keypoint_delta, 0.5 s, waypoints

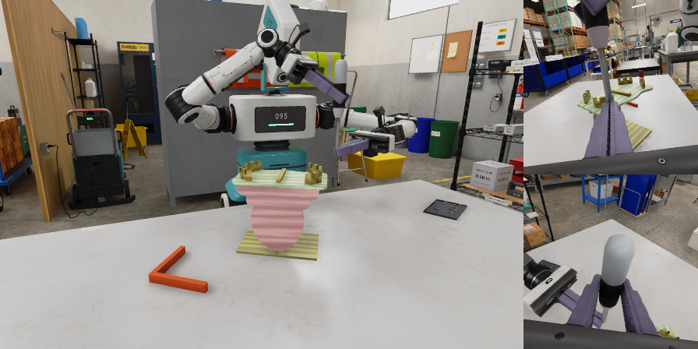R 210 40 887, 74 55 -39, -47 1 -88, 32. L 215 186 897, -80 9 -59, -60 0 80, 1. Base. Camera 409, 0 27 96, 100 0 0

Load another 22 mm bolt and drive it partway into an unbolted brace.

R499486501486501473516501530 L500500501503500496497500503 B500500500
